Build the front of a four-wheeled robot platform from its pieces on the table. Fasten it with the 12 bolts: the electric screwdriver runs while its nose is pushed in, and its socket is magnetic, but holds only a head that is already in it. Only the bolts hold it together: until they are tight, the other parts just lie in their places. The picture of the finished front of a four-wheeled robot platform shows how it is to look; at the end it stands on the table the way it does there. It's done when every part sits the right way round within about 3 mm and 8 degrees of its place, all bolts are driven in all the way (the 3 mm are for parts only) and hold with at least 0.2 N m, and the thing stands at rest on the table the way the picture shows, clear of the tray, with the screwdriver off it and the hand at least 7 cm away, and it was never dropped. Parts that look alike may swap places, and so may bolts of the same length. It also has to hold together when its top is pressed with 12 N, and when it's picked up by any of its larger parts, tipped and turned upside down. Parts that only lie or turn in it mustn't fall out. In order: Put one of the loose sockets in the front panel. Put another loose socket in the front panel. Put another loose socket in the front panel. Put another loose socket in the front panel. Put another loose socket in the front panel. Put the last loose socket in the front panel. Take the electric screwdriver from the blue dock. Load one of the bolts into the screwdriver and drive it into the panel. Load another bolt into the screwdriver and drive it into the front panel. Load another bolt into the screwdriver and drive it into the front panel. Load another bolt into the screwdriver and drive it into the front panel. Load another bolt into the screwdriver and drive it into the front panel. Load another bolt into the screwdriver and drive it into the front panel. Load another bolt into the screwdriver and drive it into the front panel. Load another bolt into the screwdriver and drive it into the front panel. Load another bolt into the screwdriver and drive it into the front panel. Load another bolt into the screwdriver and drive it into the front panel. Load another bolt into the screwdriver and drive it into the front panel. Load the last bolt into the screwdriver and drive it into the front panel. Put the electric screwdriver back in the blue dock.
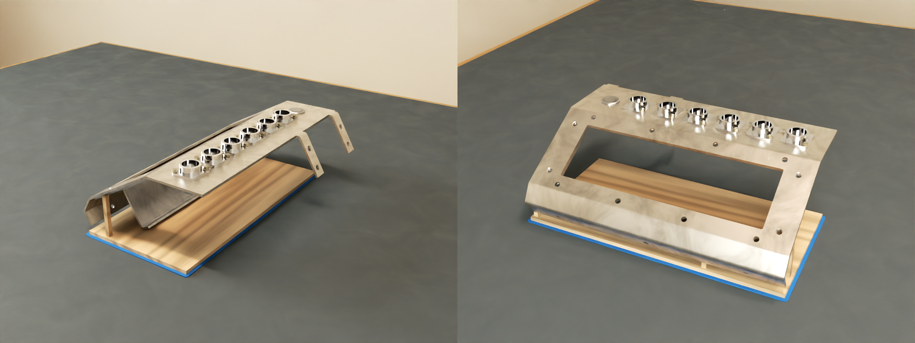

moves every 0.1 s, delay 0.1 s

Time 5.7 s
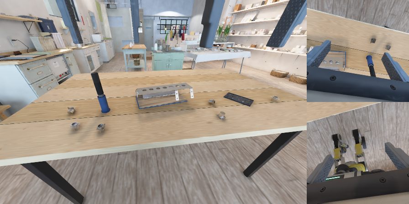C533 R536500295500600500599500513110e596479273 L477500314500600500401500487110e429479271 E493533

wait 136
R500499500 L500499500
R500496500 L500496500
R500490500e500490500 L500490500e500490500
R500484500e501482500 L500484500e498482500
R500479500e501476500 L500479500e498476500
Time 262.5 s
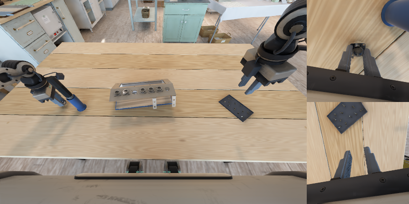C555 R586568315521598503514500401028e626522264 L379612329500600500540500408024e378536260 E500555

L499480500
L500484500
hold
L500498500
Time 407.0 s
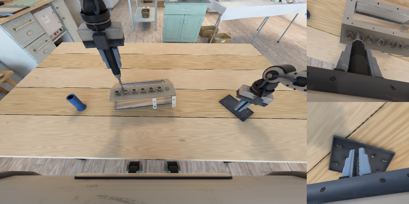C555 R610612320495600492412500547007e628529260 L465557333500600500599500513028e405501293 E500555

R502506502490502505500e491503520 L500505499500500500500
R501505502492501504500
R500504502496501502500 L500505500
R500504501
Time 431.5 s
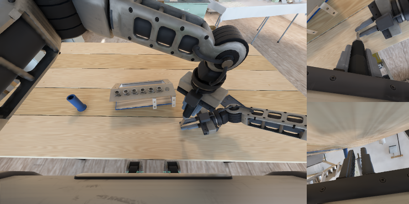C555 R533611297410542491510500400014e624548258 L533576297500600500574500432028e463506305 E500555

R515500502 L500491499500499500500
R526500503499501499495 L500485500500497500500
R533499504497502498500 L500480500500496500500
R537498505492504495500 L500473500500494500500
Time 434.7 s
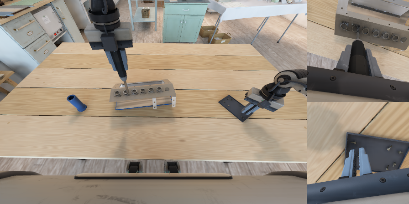C555 R618612316497600496419500558008e630530252 L473555328500600500599500513028e409498294 E500555

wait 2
L499500500
L499501500
L499502499
L500502499
L500502500
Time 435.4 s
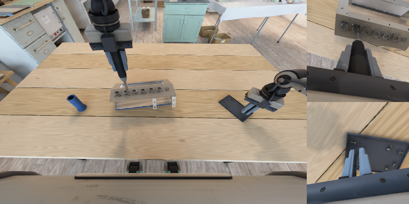C555 R618612316497600496419500558008e630530252 L472556328500600500599500513028e409499294 E500555

L500502500
L500503500
hold
hold
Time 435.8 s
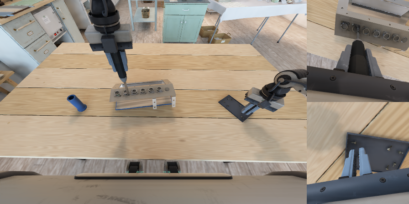C555 R618612316497600496419500558008e630530252 L472556328500600500599500513028e409499294 E500555

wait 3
L500500500
L500498500
hold
L500499501
L500501501501500500500
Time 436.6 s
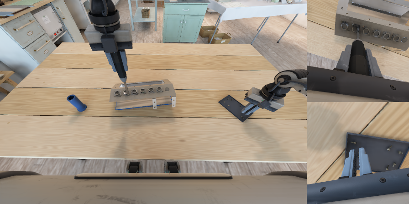C555 R618612316497600496419500558008e630530252 L472556328500600499599500513028e409499294 E500555

L500502500
L500502499
hold
L500500500
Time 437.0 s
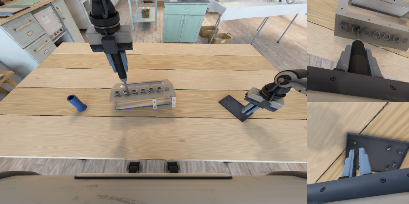C555 R618612316497600496419500558008e630530252 L472557328500600500599500513028e409499294 E500555

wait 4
L500499499
L500500499
L500501500
L500501500
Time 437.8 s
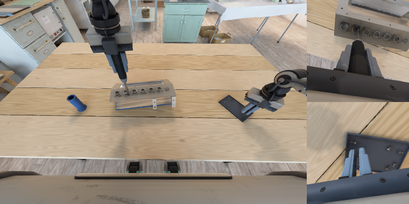C555 R618612316497600496419500558008e630530252 L472557328500600500599500513028e409499294 E500555

hold
hold
hold
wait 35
R501501501499501501500 L500501500
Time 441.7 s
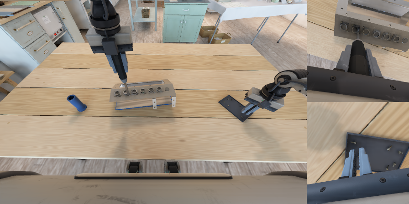C555 R618612316497600496419500558008e630530252 L472558328500600500599500513028e408499294 E500555

R501502502498501502500 L500503500
R500504502496502504500 L500504500
R500505502494503505500 L500505500
R501505501493504506500 L500505500
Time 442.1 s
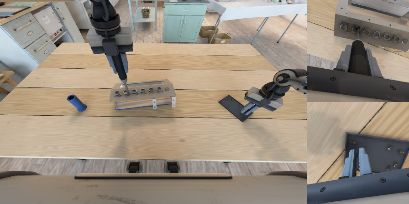C555 R618613316493599492420499560008e629531254 L473558328500600500599500513028e409499294 E500555

R501505501493504506500
R501504502494504505500 L500504500
R501504502495503503500
R500504502497501502500
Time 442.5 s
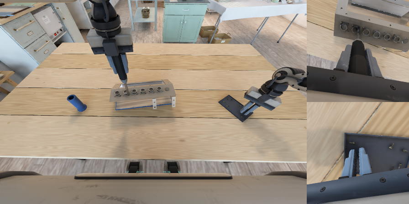C555 R619615317484597483424499565008e627533260 L473558328500600500599500513028e409500294 E500555

R500503501
R500503500499500500500
R500503500 L499504500
R500504500
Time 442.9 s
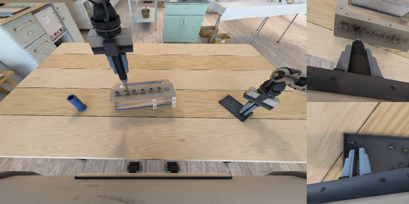C555 R618617317483597480424500565008e626535262 L473559328500600501599500513028e409500294 E500555

R501503500
R501503500 L500504499
hold
L500505500499500500500
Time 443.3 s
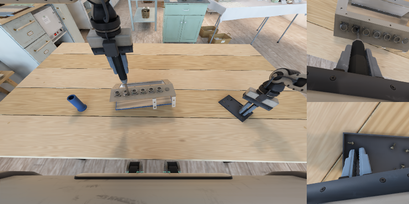C555 R619618317483597481424500565008e626535262 L473559328500600501599500513028e408500294 E500555

hold
R500502500500500500492 L500504500
hold
hold
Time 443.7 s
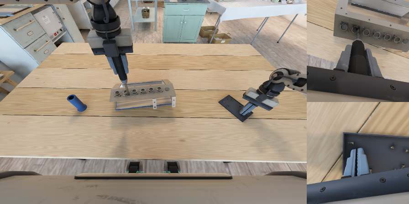C555 R619617317483597481424500565002e626535262 L472559328500600501599500513028e408500294 E500555

hold
hold
L500504501
hold
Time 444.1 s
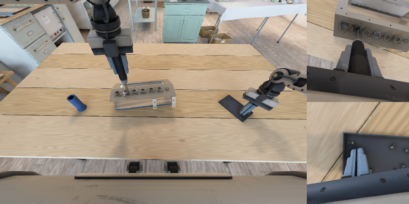C555 R619617317483597481424500565002e626535262 L472559328500600500599500513028e408500294 E500555

hold
R500500500
R500495500 L500504500
R500489500
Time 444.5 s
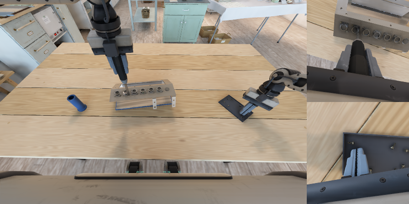C555 R619617317483597480424500565002e626535262 L472559328500600500599500513028e408500294 E500555

R500487500 L500504500
R500490501
R500495501 L500504500
hold
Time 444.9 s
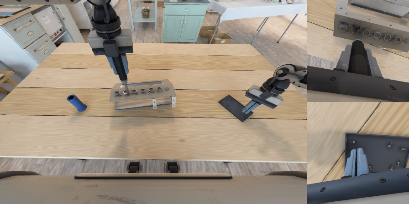C555 R619613317483597481424500565002e627533261 L472559328500600500599500513028e408500294 E500555

hold
hold
hold
L500504499
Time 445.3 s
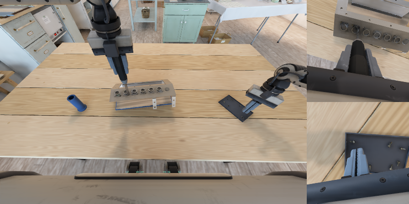C555 R619613317483597481424500565002e627533261 L472559328500600500599500513028e408500294 E500555

hold
L500504500
hold
L500503500
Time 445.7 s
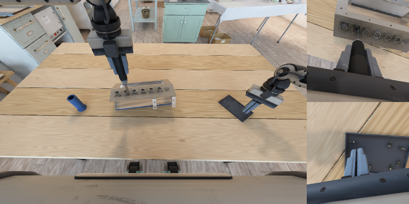C555 R619613317483597481424500565002e627533261 L472559328500600500599500513028e408500294 E500555

L500502500
L500500499
L500499499
L500499499
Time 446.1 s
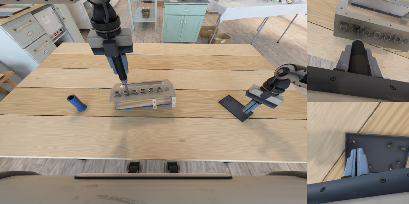C555 R619613317483597481424500565002e627533261 L472559328500600500599500513028e408500294 E500555

hold
hold
hold
hold
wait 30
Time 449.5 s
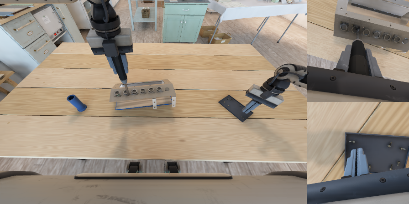C555 R619613317483597481424500565002e627533261 L472559328500600501599500513028e408500294 E500555

hold
hold
hold
hold
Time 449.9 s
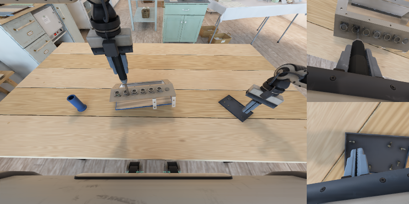C555 R619613317483597481424500565002e627533261 L472559328500600501599500513028e408500294 E500555

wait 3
R500499500
R498493500
R495486499501498501500 L500499500
R486488496502492505500 L500494500
R476495493503485510500 L500487499
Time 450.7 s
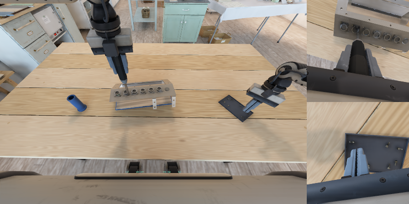C555 R618610317483597481423499564002e627532260 L472559328500600500599500513028e408500294 E500555

R469500492505480513500 L504483497
R468502491507477515500 L510486495500501500500
R468503491509475516500 L520491490
R469503491510475517500 L531496485500501500500
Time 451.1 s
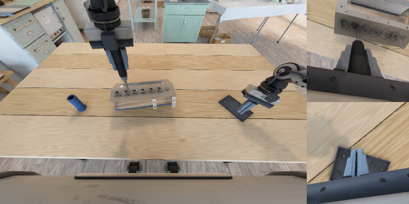C555 R604609313469593482409477536002e629532256 L475553326500600500599500512028e411497295 E500555

R470502492511476517500 L540499480500502500500
R472501493512477516500 L546500477500502500500
R472501493513477516500 L547500475500502500500
R473501493514477516500e501499498 L546500475500502500500e539490507
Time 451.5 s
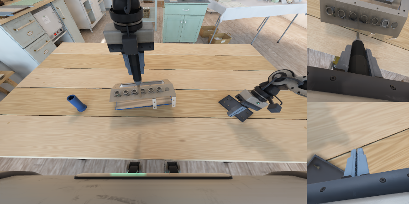C555 R593610310456588483411455502002e629533255 L490553319500600500599500510028e421495299 E500555

R473501493516478516500 L546499475500502499500
R474501493517479516500 L546498475500503499500
R475502492517479515500 L547498475
R475501493518479515500 L548499476500502500500
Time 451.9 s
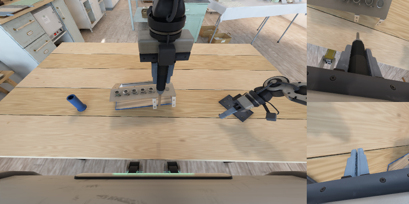C555 R581610307441579485429440463002e629533254 L510552308500600500600500507028e439491301 E500555

R475501494520480515500 L543501479500502500500
R474501493520482515500 L535504483500502500500
R473500493521483515500 L523507489
R472500493522483515500 L514509493500501499500
